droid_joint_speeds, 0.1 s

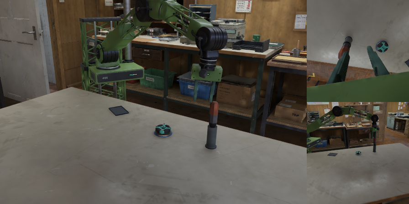R joints -5 59 48 -4 75 36, 1118 71 213, -3 -6 -100, -50 -86 7, 50. Torso joints 607. Base. Camera 1985 -552 599, -85 40 -35, 42 91 0

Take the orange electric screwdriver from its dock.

[-0.08, 0.07, -0.30, 0.14, 0.16, -0.72, 0.52, -0.001, 0.000, 0.000, 0.00]
